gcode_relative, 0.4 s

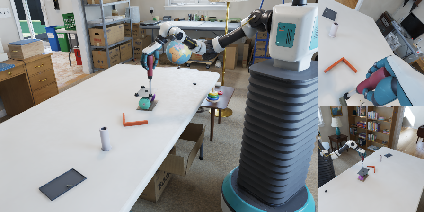R 524 -496 269, 8 0 -100, 96 -25 8, 23, tips 15 28 124, 24 65 125, 6 67 125, -10 43 56, -22 42 51. Base. Camera 1280 654 682, -52 -74 -43, -81 59 -4

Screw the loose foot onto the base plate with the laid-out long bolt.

G91 G1 X0.3 Y-0.8 Z-3.9 A0.0 B0.0 C0.0 S7.3
M100 (thumb) 1.8 9.0 -5.0
M100 (index) -0.9 -5.1 -1.8
M100 (middle) -0.7 -5.4 -2.6
